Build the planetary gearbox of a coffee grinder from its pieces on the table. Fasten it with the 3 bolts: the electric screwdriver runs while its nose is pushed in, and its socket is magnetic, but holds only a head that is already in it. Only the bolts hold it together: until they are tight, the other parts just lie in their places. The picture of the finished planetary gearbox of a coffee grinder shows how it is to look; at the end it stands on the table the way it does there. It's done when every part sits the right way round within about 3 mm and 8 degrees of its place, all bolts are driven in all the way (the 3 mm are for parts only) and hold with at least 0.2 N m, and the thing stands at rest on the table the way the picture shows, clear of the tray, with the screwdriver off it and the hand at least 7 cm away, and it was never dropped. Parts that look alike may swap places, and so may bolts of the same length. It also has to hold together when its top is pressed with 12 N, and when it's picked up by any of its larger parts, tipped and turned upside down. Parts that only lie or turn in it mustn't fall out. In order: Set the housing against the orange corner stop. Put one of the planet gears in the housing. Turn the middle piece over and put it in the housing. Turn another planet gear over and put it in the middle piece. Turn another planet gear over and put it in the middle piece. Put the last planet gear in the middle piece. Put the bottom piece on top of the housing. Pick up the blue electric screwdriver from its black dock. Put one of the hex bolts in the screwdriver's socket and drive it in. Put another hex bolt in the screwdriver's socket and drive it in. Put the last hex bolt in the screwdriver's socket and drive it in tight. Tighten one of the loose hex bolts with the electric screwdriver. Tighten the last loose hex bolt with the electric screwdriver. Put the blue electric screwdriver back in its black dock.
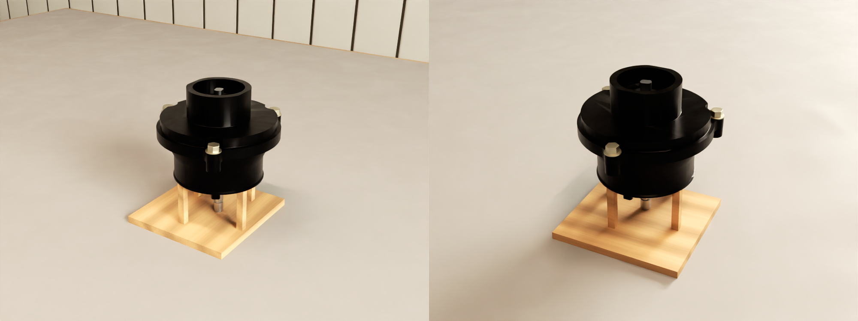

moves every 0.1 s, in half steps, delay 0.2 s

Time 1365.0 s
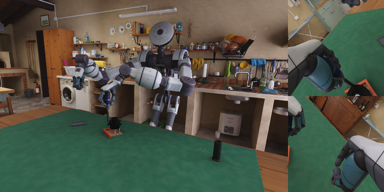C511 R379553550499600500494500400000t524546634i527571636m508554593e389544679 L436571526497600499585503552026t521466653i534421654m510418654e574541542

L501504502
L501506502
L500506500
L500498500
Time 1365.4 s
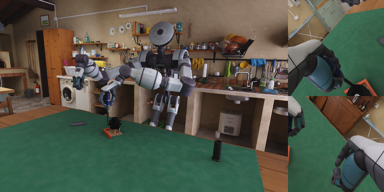C511 R379553550499600500494500400000t524546634i527571636m508554593e389544679 L437572526497600499585503552026t521466653i534421654m510418654e574541542

hold
hold
L500498500
hold
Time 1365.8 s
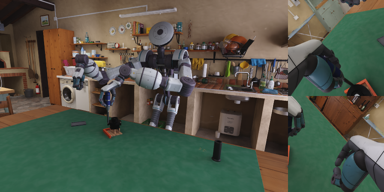C511 R379554550499600500494500400000t524546634i527571636m508554593e389544679 L437572526497600499585503552026t521466653i534421654m510418654e574541542

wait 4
L500498500
hold
hold
L498498501
hold
L498498501
hold
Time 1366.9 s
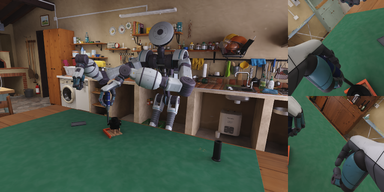C511 R379553550499600500494500400000t524546634i527571636m508554593e389544679 L436572526497600499585503552026t521466653i534421654m510418654e574541542

L500498503
hold
hold
hold
hold
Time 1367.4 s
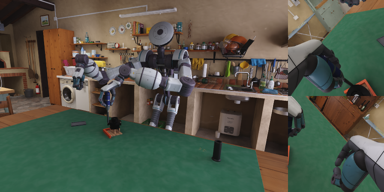C511 R379553550499600500494500400000t524546634i527571636m508554593e389544679 L436572526497600499585503552026t521466653i534421654m510418654e573541543

Lt503472492
hold
Lt503472491
hold
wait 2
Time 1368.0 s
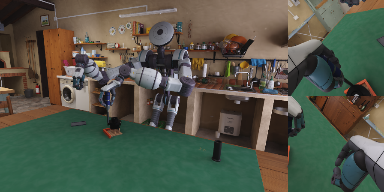C511 R379553550499600500494500400000t524546634i527571636m508554593e389544679 L436572526497600499585503552026t522466653i534420654m510418654e573541543

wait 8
Lt502472491
Lm499515494
hold
hold
hold
hold
hold
Lt501473491
hold
hold
hold
hold
hold
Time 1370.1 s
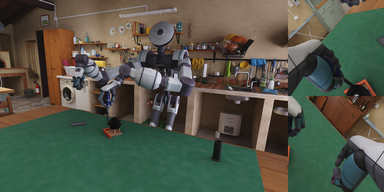C511 R379553550499600500494500400000t524546634i527571636m508554593e389544679 L436572526497600499585503552026t522466653i534420654m509418654e573541543

hold
hold
hold
hold
hold
hold
hold
hold
hold
hold
hold
hold
hold
hold
hold
hold
hold
hold
hold
hold
hold
hold
hold
hold
hold
hold
hold
hold
hold
hold
hold
Lt501473491
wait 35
Li497512496
hold
hold
Li498511497
hold
hold
